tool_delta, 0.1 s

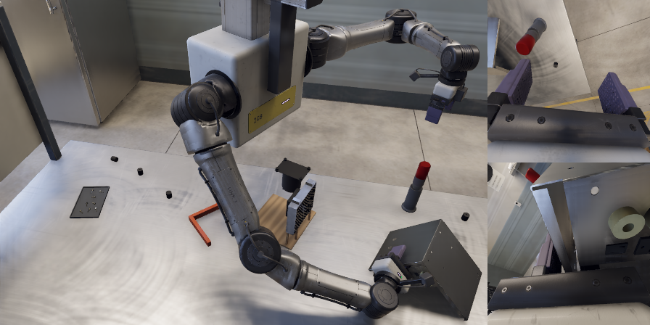R 433 882 658, 59 1 81, 61 65 -45, 24. L 596 640 1010, -1 100 0, 68 0 73, 94. Base. Camera 960, 0 64 77, 100 1 0

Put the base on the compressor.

R500500500500500500476 L500500500500500500500 B500500500
